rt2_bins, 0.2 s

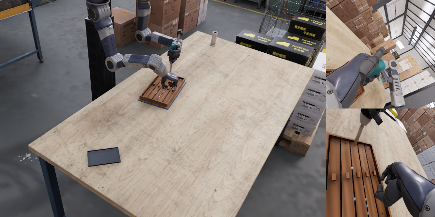R 527 -126 65, 0 0 -100, 48 88 0, 4, tips 18 33 106, 18 61 108, 6 44 75, -10 40 66, -21 39 60. L 430 -27 233, -28 -94 22, -96 28 0, 0, tips 65 -97 78, 21 -42 87, 5 -34 77, -11 -31 70, -30 -51 77. Base. Camera 1277 -1450 1115, -40 68 -62, 83 55 7

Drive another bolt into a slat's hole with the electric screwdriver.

0 128 128 128 128 128 128 244 128 128 128 128 128 128 128 128 128 128 128 128 128 128 128 128 140 127 128 128 128 255 128 128 128 128 128 128 128 128 128 128 128 128 128 128 128 128 128 128
